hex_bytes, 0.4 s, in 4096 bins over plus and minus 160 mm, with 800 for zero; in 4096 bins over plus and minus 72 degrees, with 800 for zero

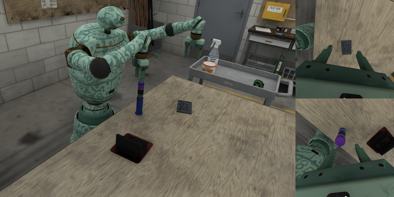R -1 533 1134, 0 100 0, 41 0 -91, 62. L 330 475 1396, 0 100 0, 89 0 -46, 76. Base. Camera 784, 4 50 86, 100 -9 0

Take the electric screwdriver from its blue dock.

84477180F8088007C36E98008008008008008004F2800800800
